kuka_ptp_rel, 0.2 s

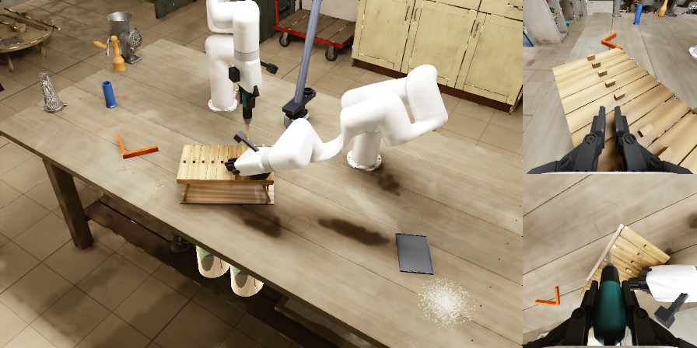R joints 31 -5 17 110 2 75 -107, 354 15 304, 0 0 -100, 41 91 0, 31. L joints -61 54 81 139 26 15 -104, 485 53 140, 5 -87 -49, -100 -6 0, 12. Camera 1419 793 1126, -63 -42 -65, -56 83 0

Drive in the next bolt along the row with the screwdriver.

R: PTP_REL {A1 0.01, A2 -0.10, A3 0.01, A4 0.43, A5 0.03, A6 -0.34, A7 -0.01}
R: GRIP(0.3)
L: GRIP(12.1)
